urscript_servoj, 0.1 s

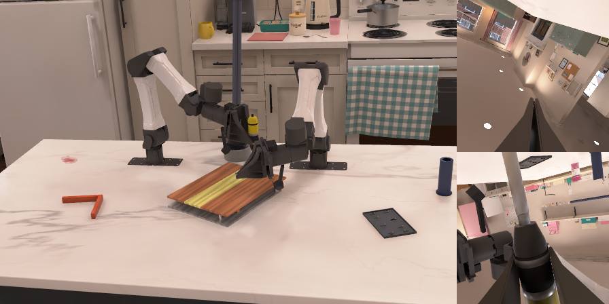R joints 65 -7 137 -31 91 1, 254 104 928, 44 88 -17, -90 44 1, 32. L joints 5 17 116 -30 26 4, 494 104 915, 35 -93 -10, 89 36 -28, 1. Camera 2036 417 1634, -90 -20 -38, -19 98 -6
servoj([1.1278, -0.1136, 2.3938, -0.5384, 1.5869, 0.0129]) # right
rq_move(147) # right
servoj([0.0941, 0.3034, 2.0267, -0.5243, 0.4615, 0.0709]) # left
rq_move(250) # left

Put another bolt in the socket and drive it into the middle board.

servoj([1.1277, -0.1137, 2.3931, -0.5375, 1.5861, 0.0120]) # right
rq_move(162) # right
servoj([0.1082, 0.2877, 2.0492, -0.5561, 0.4348, 0.0313]) # left
rq_move(255) # left
